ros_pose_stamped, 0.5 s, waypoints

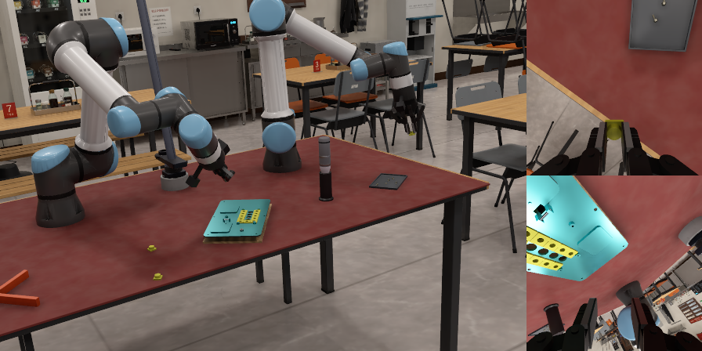R 463 -32 930, -60 49 -63, -80 -38 46, 34. L 419 741 927, 10 18 -98, -80 -57 -18, 14. Camera 1955 -729 1427, -83 47 -30, 51 86 -6
right_pose: {position: {x: 0.4626, y: -0.0324, z: 0.9301}, orientation: {x: -0.710, y: 0.558, z: 0.428, w: 0.009}}
right_gripper: {position: 0.0336}
left_pose: {position: {x: 0.4192, y: 0.7407, z: 0.9266}, orientation: {x: -0.886, y: 0.452, z: -0.002, w: 0.103}}
left_gripper: {position: 0.0139}

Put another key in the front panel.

right_pose: {position: {x: 0.4889, y: -0.1061, z: 0.9301}, orientation: {x: -0.481, y: 0.568, z: 0.654, w: -0.134}}
right_gripper: {position: 0.0366}
left_pose: {position: {x: 0.5127, y: 0.6625, z: 0.9266}, orientation: {x: -0.826, y: 0.537, z: -0.033, w: 0.167}}
left_gripper: {position: 0.0093}
